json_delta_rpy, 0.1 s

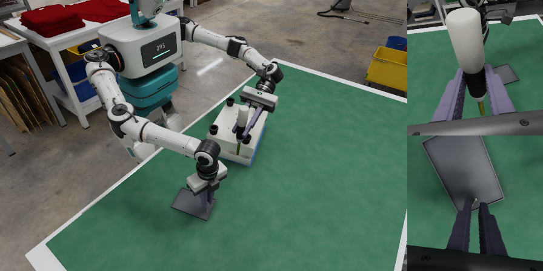R 626 -302 57, -1 0 -100, 29 96 0, 12. L 624 -110 257, 5 -89 -45, -100 -6 0, 29. Base. Camera 916 -694 840, -45 58 -68, 79 61 0

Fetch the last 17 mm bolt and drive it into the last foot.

{"left": {"position": {"x": 1.4, "y": -1.1, "z": -1.1}, "grip": 0.00}}
